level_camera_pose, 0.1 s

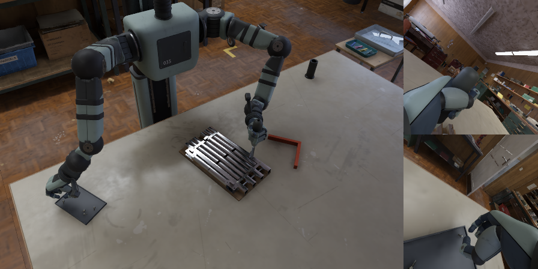R -458 911 597, 1 100 0, -100 1 -2, 4, tips 15 27 91, 15 51 92, 5 37 62, -9 34 55. L 160 766 738, -67 -10 -74, -74 9 66, 0, tips 31 -55 86, 16 -28 62, 5 -27 61, -7 -23 57. Base. Camera 939, 1 71 70, 100 -1 0
R386728399501600500400501498004t500500500i500500500m500500500r500500500 L540691434433490426426509566000t500500500i500500500m500500500r500500500 B500500500

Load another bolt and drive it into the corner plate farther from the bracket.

R386728399501600500400501498005t500499500 L540692435433489426426509566000t497494496i502491483m501490485r499488488
